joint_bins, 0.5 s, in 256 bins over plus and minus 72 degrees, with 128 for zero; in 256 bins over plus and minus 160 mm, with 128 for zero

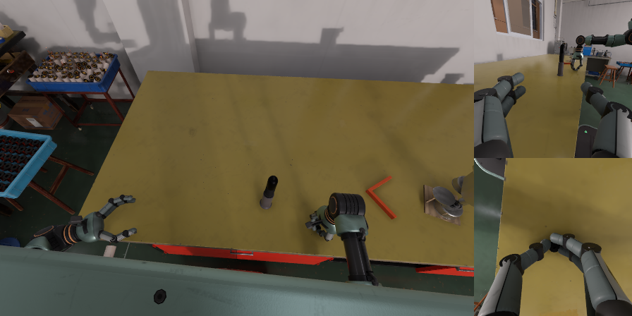R joints -13 6 102 6 -89 -23, 347 -266 17, 1 0 -100, 91 42 1, 4, tips 0 -12 145, 12 4 144, -12 15 147. L joints -20 41 57 144 -94 -43, 295 364 141, 42 -91 3, -91 -42 0, 89, tips 0 54 146, 12 -53 147, -12 -52 147. Torso joints 811. Base. Camera 120 8 799, 54 5 -84, 10 -100 0

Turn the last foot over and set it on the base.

128 128 130 128 126 130 0 128 127 129 128 128 128 128 128 128 128 128 128 128 128 128 181 128 128 128 128 128 128 128 128 128 128 128 128 128
